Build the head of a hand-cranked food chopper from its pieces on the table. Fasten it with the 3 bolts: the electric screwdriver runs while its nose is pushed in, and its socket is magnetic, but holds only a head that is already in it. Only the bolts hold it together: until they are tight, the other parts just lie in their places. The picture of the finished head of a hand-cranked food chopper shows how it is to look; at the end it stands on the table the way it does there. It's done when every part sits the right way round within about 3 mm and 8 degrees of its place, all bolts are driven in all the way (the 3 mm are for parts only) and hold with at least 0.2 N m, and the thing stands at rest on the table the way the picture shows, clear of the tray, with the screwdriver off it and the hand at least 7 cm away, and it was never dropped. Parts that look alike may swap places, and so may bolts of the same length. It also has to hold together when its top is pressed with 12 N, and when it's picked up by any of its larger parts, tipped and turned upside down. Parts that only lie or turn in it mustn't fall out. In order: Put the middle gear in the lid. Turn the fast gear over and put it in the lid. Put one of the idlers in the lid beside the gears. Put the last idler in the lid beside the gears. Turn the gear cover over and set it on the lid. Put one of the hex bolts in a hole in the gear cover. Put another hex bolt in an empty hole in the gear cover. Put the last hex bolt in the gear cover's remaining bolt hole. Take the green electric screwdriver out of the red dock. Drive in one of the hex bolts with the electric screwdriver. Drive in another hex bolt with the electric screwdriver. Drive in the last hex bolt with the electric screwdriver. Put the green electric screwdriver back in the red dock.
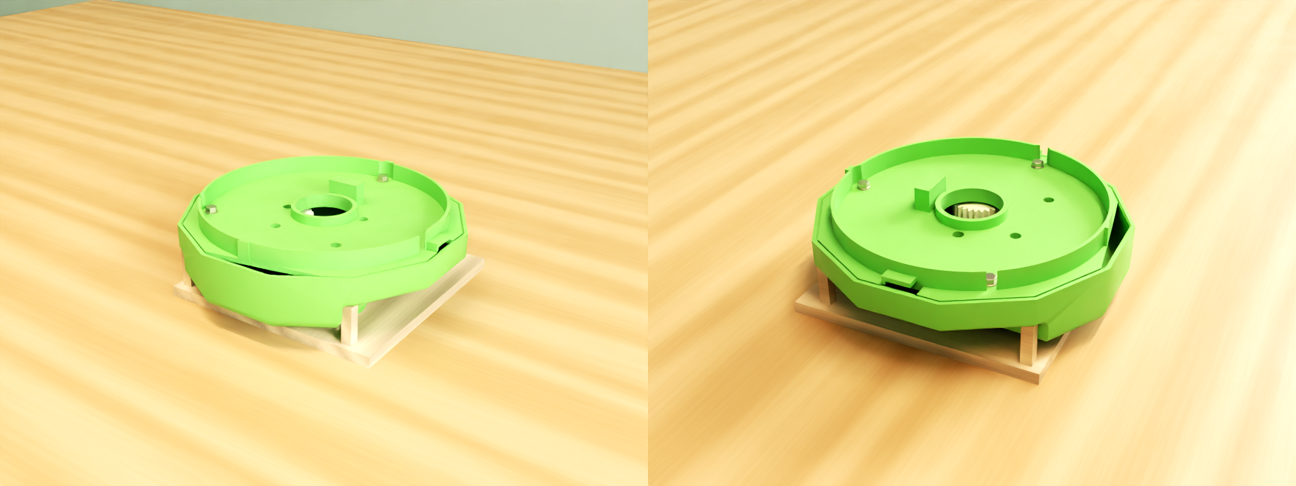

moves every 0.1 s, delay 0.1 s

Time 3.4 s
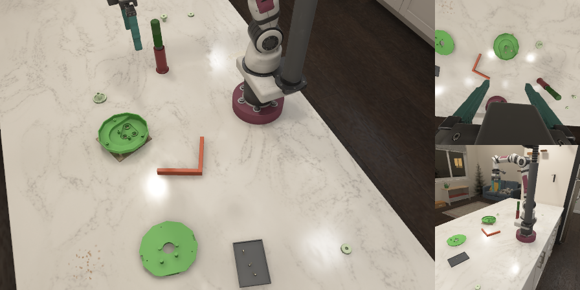C553 R449651447500600500462500592080

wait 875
R498502502
R493506508500501500500
R487511515499503500500
R481516523499504501500
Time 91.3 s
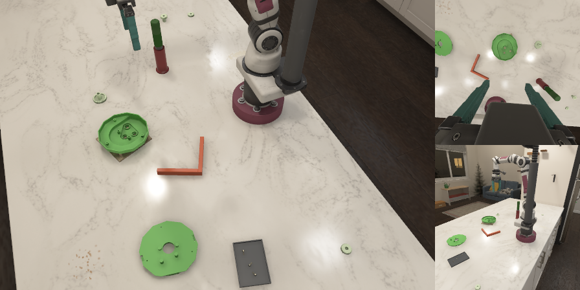C553 R447652450500600500463500593080

R477521529500504501500
R476523534500505501500
R476523538499505502500
R478523539499505502500
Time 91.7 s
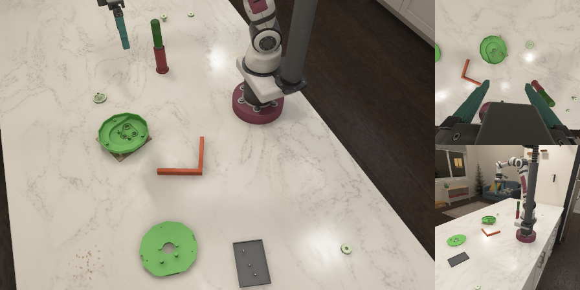C553 R437662463499600498469502595080

R480523540500505502500
R482523542501505502500
R484523543501505502460
R486522544500505502460
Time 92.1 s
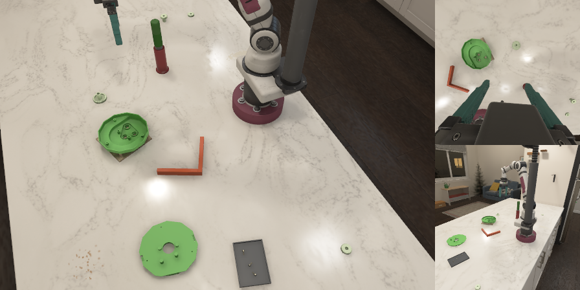C553 R429672481498600497476503597080

R488522544500505502460
R490521545501505502469
R492521545501505502500
R494521546501505502500
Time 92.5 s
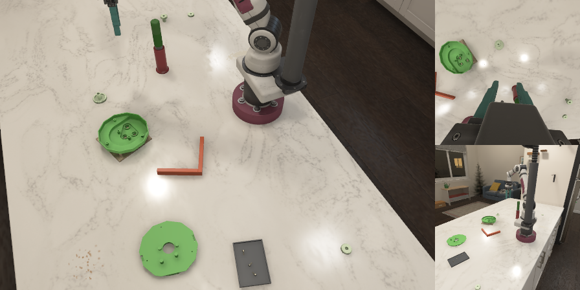C553 R424682500496600496484503599038

R496521547501504502500
R498520547501504502500
R501520547501505502500
R503521547501505502500
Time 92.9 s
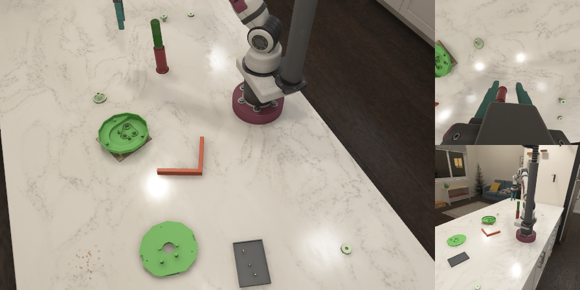C553 R423691520493600496490503599038

R505520547502504502500
R506520547502504502500
R508520546501504502500
R511519546501504502500
